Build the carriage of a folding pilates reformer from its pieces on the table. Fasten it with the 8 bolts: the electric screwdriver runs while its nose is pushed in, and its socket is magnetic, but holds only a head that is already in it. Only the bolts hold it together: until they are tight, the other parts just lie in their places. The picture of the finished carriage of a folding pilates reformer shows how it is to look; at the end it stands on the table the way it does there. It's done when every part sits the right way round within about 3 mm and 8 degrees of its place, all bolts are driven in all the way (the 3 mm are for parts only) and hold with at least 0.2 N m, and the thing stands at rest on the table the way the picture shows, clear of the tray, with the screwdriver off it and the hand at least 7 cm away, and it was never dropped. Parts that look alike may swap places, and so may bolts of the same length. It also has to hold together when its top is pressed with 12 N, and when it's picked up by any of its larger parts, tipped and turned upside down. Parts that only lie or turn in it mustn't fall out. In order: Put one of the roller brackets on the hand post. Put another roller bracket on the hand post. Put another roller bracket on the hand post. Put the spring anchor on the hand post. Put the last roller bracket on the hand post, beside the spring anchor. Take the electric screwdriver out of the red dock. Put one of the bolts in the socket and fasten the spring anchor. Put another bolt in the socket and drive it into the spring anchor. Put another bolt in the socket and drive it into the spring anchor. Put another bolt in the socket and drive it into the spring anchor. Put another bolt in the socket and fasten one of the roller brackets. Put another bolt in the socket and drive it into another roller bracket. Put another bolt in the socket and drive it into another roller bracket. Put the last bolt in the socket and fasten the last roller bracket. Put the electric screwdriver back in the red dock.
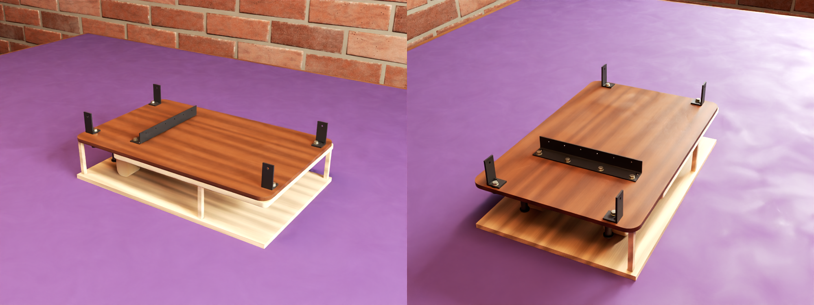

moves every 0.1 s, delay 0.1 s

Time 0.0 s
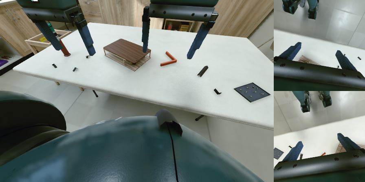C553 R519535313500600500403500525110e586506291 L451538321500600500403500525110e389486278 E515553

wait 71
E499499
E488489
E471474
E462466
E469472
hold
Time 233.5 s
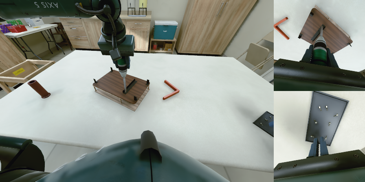C545 R655601299500600500581500441007e634537227 L484551344504594534401501510038e409500303 E506545

R498501502
R497502503
R495503505
R494505507
R494506507
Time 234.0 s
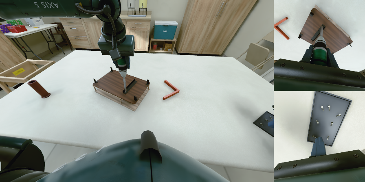C545 R653602301500600500581500441000e634538228 L484551344504594534401501510038e409500303 E506545

R496506504
R497506502
R499505501
R500503500
R502502498
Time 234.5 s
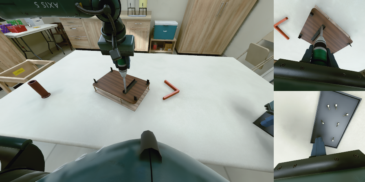C545 R651606303500600500581500441000e634539230 L484551344504594534401501510038e409500303 E506545

R503502497
R505502495
R506502494
R506501494
R505498496500501500500
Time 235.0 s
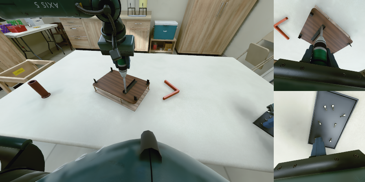C545 R653606301500600500581500441000e634538229 L484551344504594534401501510038e409500303 E506545

R503494498500505500514
R502488500500510500508
R501484501500516500500
R500482501500523500500
R499484501500528500500
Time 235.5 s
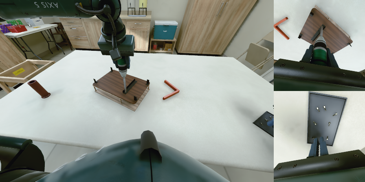C545 R655601300500600500571500430006e634538228 L484551344504594534401501510038e409500303 E506545

R499488502500531500500
R499493503500531500500
R499497503500531500500
R499498503500532500500
R498499502500532500500
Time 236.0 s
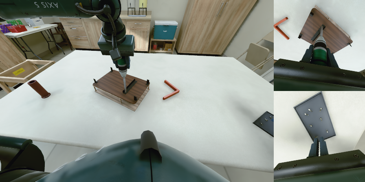C545 R654596302500600501521501402006e634537229 L484551344504594534401501510038e409500303 E506545

R498500502500531500500
R499501502500531500500
R499501502500532501500
R499502502500532501500
R499504502500531500500
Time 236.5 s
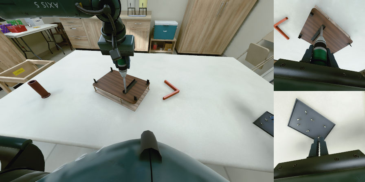C545 R653596303500600500462500408006e634538230 L484551344504594534401501510038e409500303 E506545

R499507502500531500500
R499509502500530500500
R499511502500527500500
R499510501500521500500
R500507501500514500500
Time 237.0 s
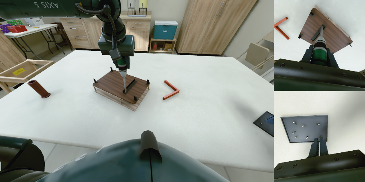C545 R653600304500600500418500443006e634539231 L484551344504594534401501510038e409500303 E506545

R500504501500508500500
R500502500500504500500
hold
hold
hold
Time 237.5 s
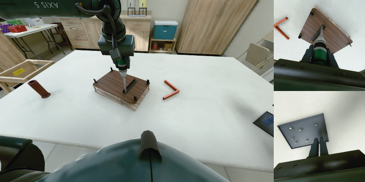C545 R652602304500600500410500456006e634540232 L484551344504594534401501510038e409500303 E506545

hold
hold
hold
hold
hold
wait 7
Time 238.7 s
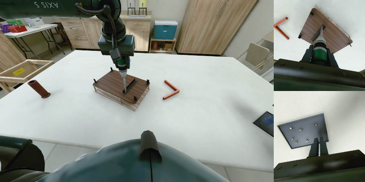C545 R653602304500600500410500456006e634540232 L484551344504594534401501510038e409500303 E506545

hold
hold
hold
hold
hold
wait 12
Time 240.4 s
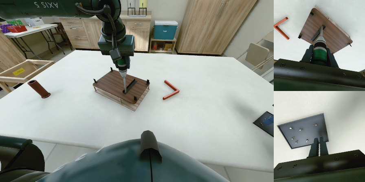C545 R653602304500600500410500456006e634540232 L484551344504594534401501510038e409500303 E506545

hold
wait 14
L499500500
L499501500
L499503500
L499503500
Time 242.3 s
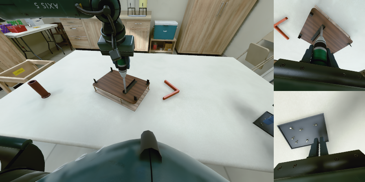C545 R653602304500600500410500456006e634540232 L483552344504594534401501510038e409500303 E506545

L499502500
L499502500
L500502500
L500501500
L500500500
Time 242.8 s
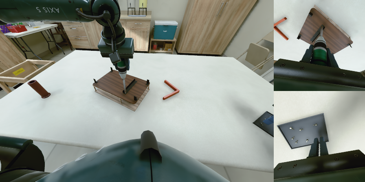C545 R653602304500600500410500456006e634540232 L483554344504594534401501510038e409501303 E506545

L500500500
L500500500
L500500500
L500500500
L500500500
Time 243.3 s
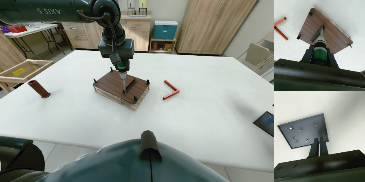C545 R653602304500600500410500456006e634540232 L483554344504594534401501510038e409501304 E506545

L500500500
hold
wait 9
L500500499
hold
L500501500
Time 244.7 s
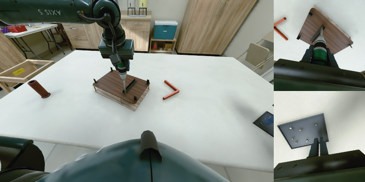C545 R653602304500600500410500456006e634540232 L483555344504594534401501510038e409501304 E506545

L500502500
L500502500
L500503500
L500504500
L500505500
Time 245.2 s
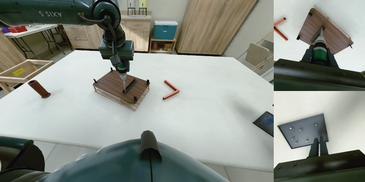C545 R653602304500600500410500456006e634540232 L483555344504594534401501510038e409501304 E506545

L500506501
L500506501
L500507501
L500507500
L500508500
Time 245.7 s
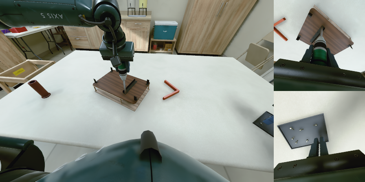C545 R653602304500600501410500456006e634540232 L483556344504594534401501510038e409502304 E506545

hold
L500509501
hold
L500510501
hold
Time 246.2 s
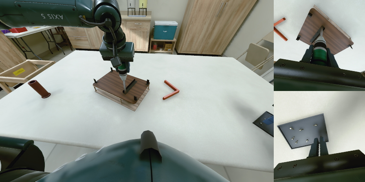C545 R653602304500600501410500456006e634540232 L483556344504594534401500510038e409502305 E506545

hold
hold
hold
hold
hold
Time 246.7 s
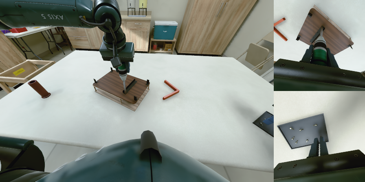C545 R652602304500600501410500456006e634540232 L483557344504594534401500510038e409502305 E506545

hold
hold
hold
hold
hold
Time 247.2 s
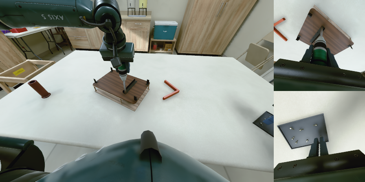C545 R652602304500600501410500456006e634540232 L483557344504594534401500510038e409502305 E506545

hold
hold
hold
hold
hold
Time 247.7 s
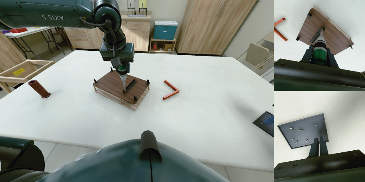C545 R653602304500600501410500456006e634540232 L483557344504594534401500510038e409502305 E506545

hold
hold
L500507501500501500500
hold
hold
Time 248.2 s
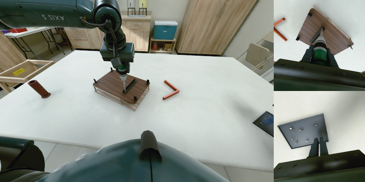C545 R653602304500600501410500456006e634540232 L483557344504594534401500510038e409502305 E506545

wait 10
L500506501500499500500
L499503501500497500500
L499500500500494500500
L499496500500491500500
L500496500500496500500
L500496500500505500500
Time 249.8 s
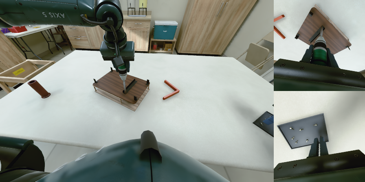C545 R653602304500600500410500456006e634540232 L483556344501594534400500502038e410501304 E506545

L500496500500504500500
L499496500501494500500
L500498500
L501499500500504500500
L501499500
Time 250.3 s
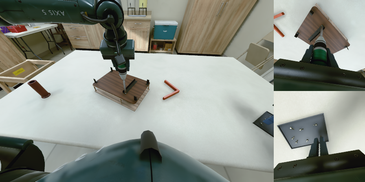C545 R652602304500600500410500456006e634540232 L483555344500594534400500499038e410500304 E506545

L501498500500500500500
L503497502500497500500
L505498503
L505499503500499500500
L504499502
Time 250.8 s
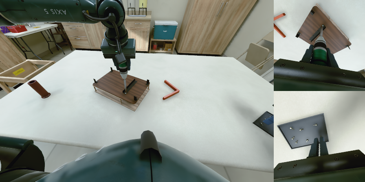C545 R653602304500600500410500456006e634540232 L484555345501594534400500502038e412501305 E506545

L502499501
hold
hold
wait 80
R500500500500499500500
R501499499500497500500 L500496500e501496498
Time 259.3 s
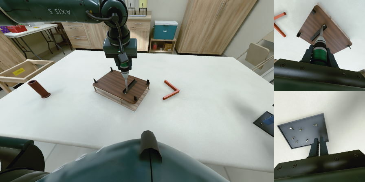C545 R653602304500600500410500456006e634540232 L485555346501594534400500501038e413501305 E506545

R502499499500493500500 L500491500
R504498499500487500500 L500485499
R505497498500481500500 L501480498
R507496497500475500500 L505477493
R509496496500472500500 L511477486
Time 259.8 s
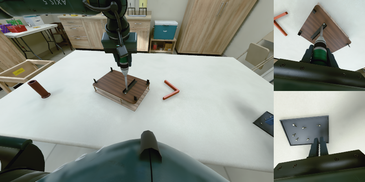C545 R654601304500600500420500439006e634540231 L485549345501594534400500501038e413498304 E506545

R509497497500470500500 L518481480
R509497497500469500500 L525485475e520484496
R509496497500470500500 L527488471
R508495496500470500500 L528489469500499500500
R508495496500469500500 L527490469
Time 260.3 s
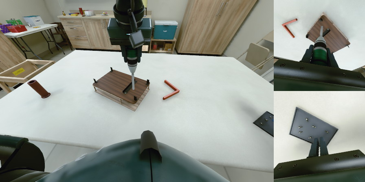C545 R659599302500600500465500406006e634539231 L496539334501594534400500501038e422490302 E506545

R509496497500469500500 L528490469
R508496497501470500500 L527492469
R508497497501471500500 L525494471e525487492
R508500497500473499500 L521497477
R507504498500477499500 L516500483
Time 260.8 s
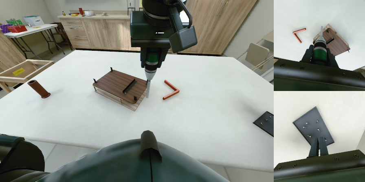C545 R664597300499600501522501403006e634539231 L511535317500594534400500500038e436483299 E506545

R505508499500485500500 L509503489
R503510499500491500500 L504503495
R501510499
R500508499500499500500 L500500500
R500504500
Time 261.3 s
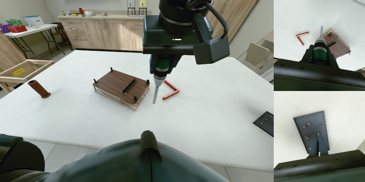C545 R666601299500600500547500412006e634540231 L516536312500594534400500500038e441482298 E506545

hold
hold
L500499499500499500500
hold
hold
hold
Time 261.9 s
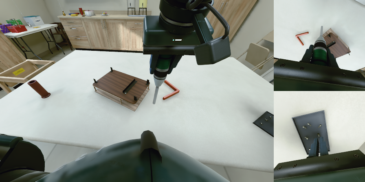C545 R666602299500600500547500412006e634540231 L516537312500594534400500500038e441482298 E506545

hold
L500499500
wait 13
R500502500
R499503500
R499505500
R500507500
R500509500
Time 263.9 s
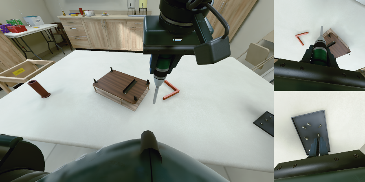C545 R666604299500600500547500412006e634540231 L516537312500594534400500500038e441482298 E506545

R500508500
R499506500
R499505500
R500504500
hold
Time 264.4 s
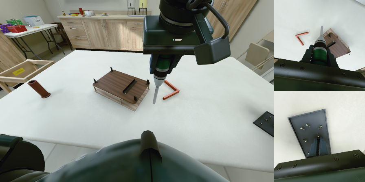C545 R666607299500600500547500412006e634541232 L516537312500594534400500500038e441482298 E506545

R500502500
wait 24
R501502500
hold
hold
R502502501
hold
hold
hold
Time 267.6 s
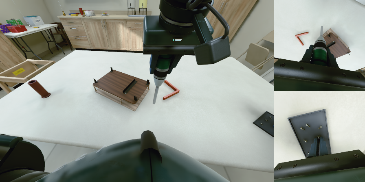C545 R666607300500600500547500412006e634541232 L516537312500594534400500500038e441482298 E506545

R502503500
R502503500500500500494
hold
hold
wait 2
R500499501 L498498501
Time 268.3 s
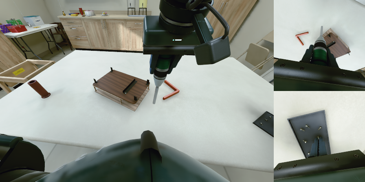C545 R666607299500600500547500412002e634541233 L516537312500594534400500500038e441482298 E506545

R500495501 L494496501
R496488501501498501500 L487494501
R490482500501496503500 L480492502
R479481501503491508500 L474490503
R467484503506486513500 L469489504e469500494
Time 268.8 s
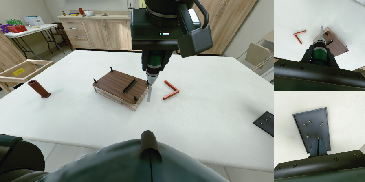C545 R663602300496600502551503414002e634540231 L509534313500594534400500500038e435482298 E506545

R457488504508482516500 L469489503
R449492504510479518500 L473490502
R446493504512477518500 L481492502
R445492504514477517500e499496490 L487495501
R445493505515478517500 L493497500e493500497
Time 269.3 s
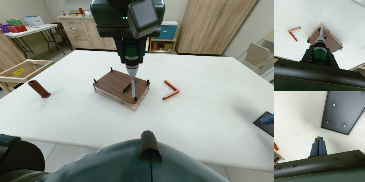C545 R637596302464593512573536442002e634535225 L495529314500594534400500500038e420484295 E506545

R445492505516479516500e499498493
R446492504518480514500
R447493503519481513500
R448493502520482512500
R448493502520483510500
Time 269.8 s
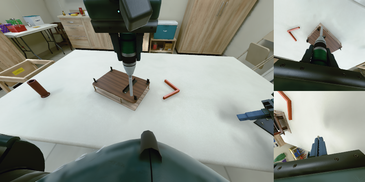C545 R607591304435574519573567489002e633532221 L493528314500594534400500500038e419483294 E506545

R448493503521484509500
R448493505522485508500
R449493505522486508500
R449493505522487507500
R449493504523488505500
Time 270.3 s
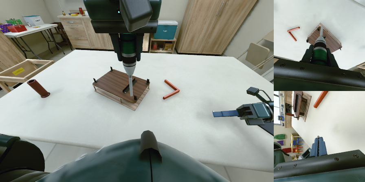C545 R579587306419553523558572538002e633533222 L493528314500594534400500500038e419483294 E506545

R450493502523489504500
R450494502523490504500
R450494503523491503500
R450494504523491501500e500513523
R450495503524492500500
